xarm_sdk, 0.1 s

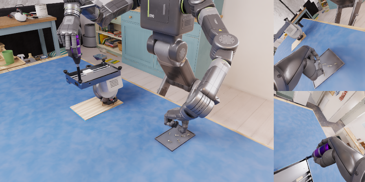R 638 70 327, 0 3 -100, 76 65 2, 28, tips 17 27 125, 24 70 125, 6 70 125, -10 43 56, -22 42 51. L 432 437 35, -1 -3 -100, 25 97 -3, 4, tips 18 -33 106, 18 -60 108, 7 -44 74, -10 -40 66, -22 -39 59. Base. Camera 1058 834 621, -62 -62 -49, -71 70 0
right.set_servo_cartesian([637.5, 69.7, 327.3, 178.9, -1.0, 130.5])
right.set_gripper_position(249)
right.move_thumb(17.3, 26.8, 124.5)
right.move_index(24.0, 70.1, 124.7)
right.move_middle(6.2, 69.7, 124.7)
right.move_ring(-10.3, 42.9, 56.0)
right.move_little(-21.7, 42.2, 51.2)
left.set_servo_cartesian([432.3, 436.7, 35.2, -178.2, -0.1, 165.5])
left.set_gripper_position(33)
left.move_thumb(17.6, -33.3, 106.5)
left.move_index(18.0, -60.5, 108.2)
left.move_middle(6.6, -43.6, 74.1)
left.move_ring(-9.9, -40.0, 66.0)
left.move_little(-21.5, -38.9, 59.4)
base.move(0.0, 0.0, 0.0)

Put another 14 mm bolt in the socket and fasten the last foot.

right.set_servo_cartesian([637.7, 70.9, 327.9, 178.9, -1.0, 130.5])
right.set_gripper_position(119)
right.move_thumb(19.2, 58.7, 112.0)
right.move_index(21.0, 54.4, 120.1)
right.move_middle(5.8, 53.2, 118.0)
right.move_ring(-10.8, 43.3, 56.3)
right.move_little(-21.3, 42.2, 51.3)
left.set_servo_cartesian([432.4, 436.7, 35.2, -178.2, -0.1, 165.5])
left.set_gripper_position(28)
left.move_thumb(17.6, -33.5, 106.9)
left.move_index(18.0, -60.3, 108.1)
left.move_middle(6.6, -43.7, 74.2)
left.move_ring(-9.9, -39.9, 66.1)
left.move_little(-21.1, -39.7, 58.9)
base.move(0.0, -0.2, 0.0)
